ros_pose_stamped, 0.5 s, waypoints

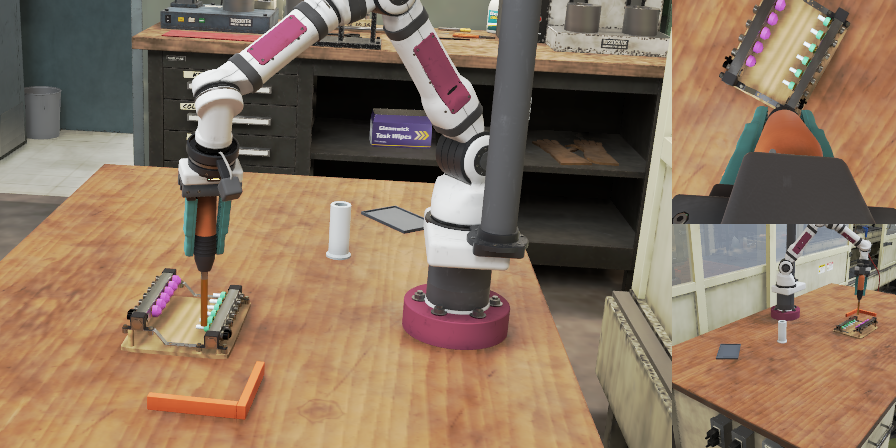R 381 157 172, 12 -28 -95, -93 -37 0, 32. Camera 150 1472 652, 3 -95 -31, -100 -5 5
pose: {position: {x: 0.3811, y: 0.1566, z: 0.1716}, orientation: {x: 0.818, y: -0.554, z: 0.129, w: 0.086}}
gripper: {position: 0.0321}

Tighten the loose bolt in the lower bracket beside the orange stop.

pose: {position: {x: 0.3522, y: 0.1570, z: 0.1581}, orientation: {x: 0.821, y: -0.550, z: 0.129, w: 0.087}}
gripper: {position: 0.0000}
